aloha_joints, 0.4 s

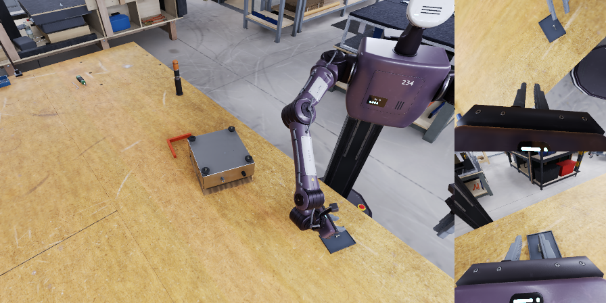R joints 83 16 -127 50 -39 73 -160, 508 -54 827, -49 66 -57, 82 58 -4, 34. L joints 100 65 -101 111 -61 2 54, 520 217 965, 30 -30 -91, -95 -16 -26, 15. Torso joints 718. Base. Camera 1175 -242 1748, -67 -26 -70, -36 93 0
[1.751, 1.129, -1.771, 1.939, -1.071, 0.040, 0.942, 0.14, 1.442, 0.281, -2.213, 0.874, -0.676, 1.267, -2.788, 0.31, 0.718, 0.000, 0.000, 0.000]

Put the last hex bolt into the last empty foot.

[1.751, 1.130, -1.771, 1.940, -1.070, 0.040, 0.942, 0.14, 1.356, 0.152, -2.292, 0.646, -0.571, 1.363, -2.779, 0.31, 0.718, 0.000, 0.000, 0.000]
